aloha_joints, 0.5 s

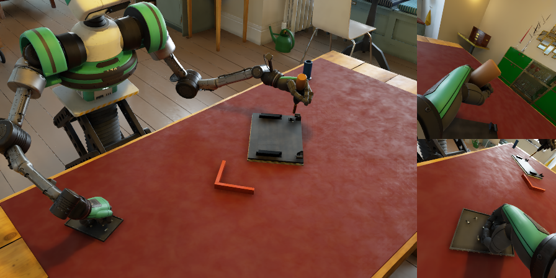R joints 55 45 -43 64 95 -99 -85, 484 -308 758, -23 -5 -97, -14 99 -1, 0, tips 18 38 106, 19 51 108, 6 44 72, -10 41 64, -21 39 58. L joints 22 22 26 96 34 -39 53, 636 483 947, 85 -40 -35, -47 -87 -16, 0, tips 14 -45 122, 23 -44 124, 5 -46 123, -9 -34 67, -21 -35 66. Torso joints 206. Base. Camera 1409 -653 1720, -62 54 -58, 66 75 0
[0.384, 0.388, 0.450, 1.677, 0.601, -0.680, 0.924, 0.00, 0.014, -0.045, 0.122, 0.023, -0.044, 0.124, 0.005, -0.046, 0.123, -0.009, -0.034, 0.067, -0.021, -0.035, 0.066, 0.957, 0.793, -0.748, 1.120, 1.654, -1.723, -1.480, 0.00, 0.018, 0.038, 0.106, 0.019, 0.051, 0.108, 0.006, 0.044, 0.072, -0.010, 0.041, 0.064, -0.021, 0.039, 0.058, 0.206, 0.000, 0.000, 0.000]

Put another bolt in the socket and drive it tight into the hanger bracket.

[0.385, 0.390, 0.450, 1.680, 0.595, -0.688, 0.927, 0.00, 0.017, -0.065, 0.112, 0.016, -0.027, 0.114, 0.005, -0.035, 0.116, -0.009, -0.038, 0.062, -0.021, -0.039, 0.059, 0.966, 0.810, -0.734, 1.154, 1.666, -1.746, -1.450, 0.00, 0.018, 0.040, 0.106, 0.019, 0.051, 0.108, 0.006, 0.044, 0.070, -0.010, 0.041, 0.062, -0.021, 0.040, 0.057, 0.206, 0.000, 0.000, 0.000]
